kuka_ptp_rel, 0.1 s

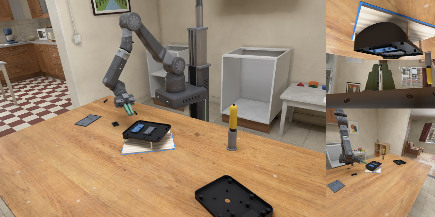R joints -6 51 90 79 62 38, 517 226 122, 8 88 -47, -99 4 -9, 6. Torso joints 449. Base. Camera 931 1305 630, -46 -79 -40, -85 53 -8

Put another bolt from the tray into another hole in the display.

PTP_REL {A1 -1.99, A2 0.37, A3 2.44, A4 6.59, A5 -1.13, A6 -2.92}
GRIP(4.2)
